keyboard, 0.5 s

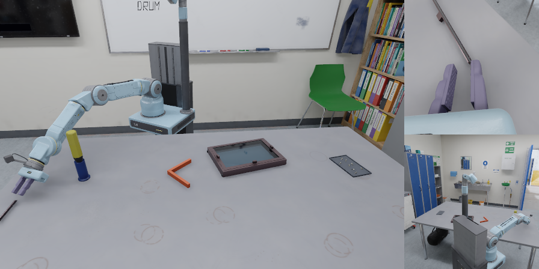R -689 614 693, -27 49 -83, -95 1 32, 22. Base. Camera 1414, 0 48 88, 100 0 0

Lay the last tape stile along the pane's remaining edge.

> a7 f13 s18
